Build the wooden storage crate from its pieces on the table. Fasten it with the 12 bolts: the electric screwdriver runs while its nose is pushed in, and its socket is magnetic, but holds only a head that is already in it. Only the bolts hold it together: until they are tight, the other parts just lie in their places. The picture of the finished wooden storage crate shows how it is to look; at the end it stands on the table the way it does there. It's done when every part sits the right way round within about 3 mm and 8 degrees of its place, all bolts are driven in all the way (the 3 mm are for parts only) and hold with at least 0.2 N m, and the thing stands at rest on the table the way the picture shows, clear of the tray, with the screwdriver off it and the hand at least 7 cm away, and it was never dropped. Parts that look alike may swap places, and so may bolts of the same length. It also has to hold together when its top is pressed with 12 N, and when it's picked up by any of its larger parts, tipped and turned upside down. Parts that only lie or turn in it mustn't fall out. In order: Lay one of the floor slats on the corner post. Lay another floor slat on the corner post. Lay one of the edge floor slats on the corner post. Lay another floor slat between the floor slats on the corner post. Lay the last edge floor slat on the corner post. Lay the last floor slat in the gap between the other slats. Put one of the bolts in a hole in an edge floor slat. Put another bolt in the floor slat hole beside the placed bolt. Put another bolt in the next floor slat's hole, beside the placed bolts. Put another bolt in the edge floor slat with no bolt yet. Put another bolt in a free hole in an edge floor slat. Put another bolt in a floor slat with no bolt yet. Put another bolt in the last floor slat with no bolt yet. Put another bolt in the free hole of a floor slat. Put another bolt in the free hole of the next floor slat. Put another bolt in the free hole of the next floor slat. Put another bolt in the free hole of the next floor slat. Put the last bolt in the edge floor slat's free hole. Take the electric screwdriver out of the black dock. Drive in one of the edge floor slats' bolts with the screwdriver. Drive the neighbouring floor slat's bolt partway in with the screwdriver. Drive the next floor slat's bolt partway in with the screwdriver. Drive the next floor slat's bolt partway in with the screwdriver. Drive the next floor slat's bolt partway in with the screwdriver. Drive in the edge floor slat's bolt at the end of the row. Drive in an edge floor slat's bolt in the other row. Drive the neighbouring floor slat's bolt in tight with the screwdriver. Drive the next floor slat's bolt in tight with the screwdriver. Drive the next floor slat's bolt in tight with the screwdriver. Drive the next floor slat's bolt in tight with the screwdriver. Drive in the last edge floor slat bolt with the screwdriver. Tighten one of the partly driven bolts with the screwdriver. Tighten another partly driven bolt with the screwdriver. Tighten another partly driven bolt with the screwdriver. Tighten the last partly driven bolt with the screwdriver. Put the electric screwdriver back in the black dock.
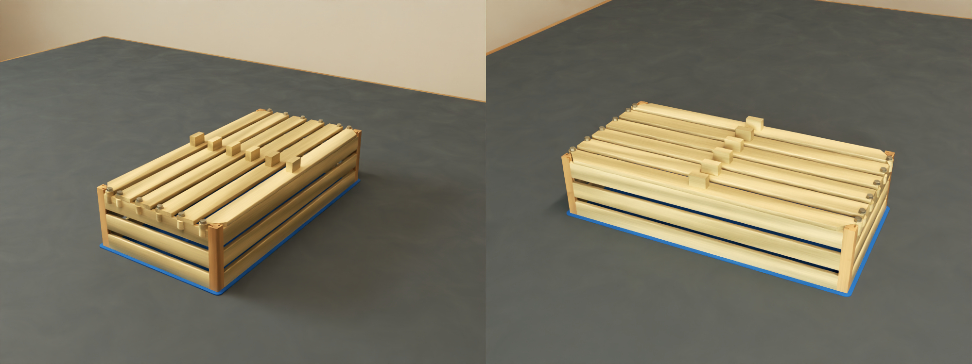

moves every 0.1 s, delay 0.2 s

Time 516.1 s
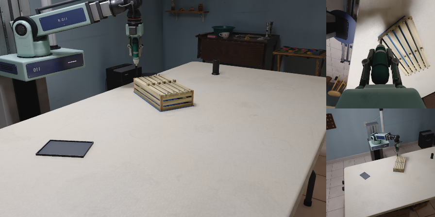C520 R463559616498600507599503485030e442510615

hold
hold
hold
hold
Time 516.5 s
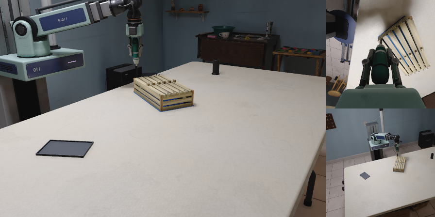C520 R463560616498600507599503485030e442510615

hold
hold
hold
hold
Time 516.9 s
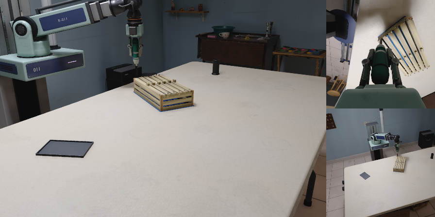C520 R463560616498600507599503485030e442510615

hold
hold
hold
hold
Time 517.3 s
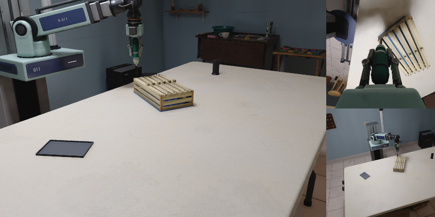C520 R463560616498600507599503485030e442510615

hold
hold
hold
hold
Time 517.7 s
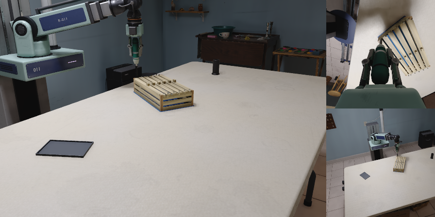C520 R463560616498600507599503485030e442510615

hold
hold
hold
hold
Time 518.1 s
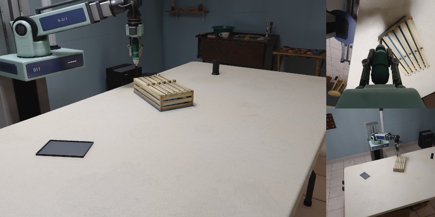C520 R463560616498600507599503485030e442510615

hold
hold
hold
hold
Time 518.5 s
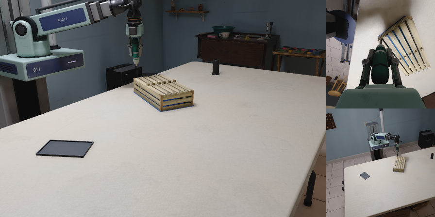C520 R463560616498600507599503485030e442510615

hold
hold
hold
hold
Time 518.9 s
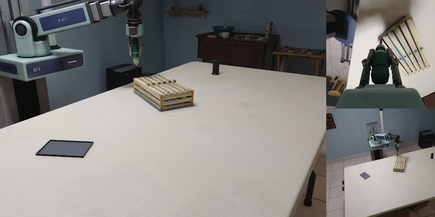C520 R463560616498600507599503485030e442510615

hold
hold
hold
hold
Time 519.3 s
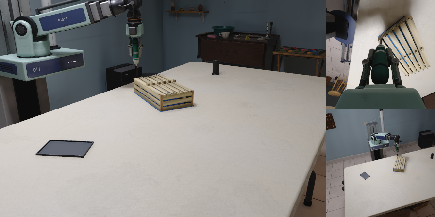C520 R463560616498600507599503485030e442510615

hold
hold
hold
hold
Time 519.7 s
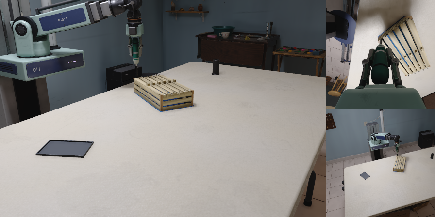C520 R463560616498600507599503485030e442510615

R501503497503500501500
R502501489510500502500
R503501481517500503500
R504502477522500504500
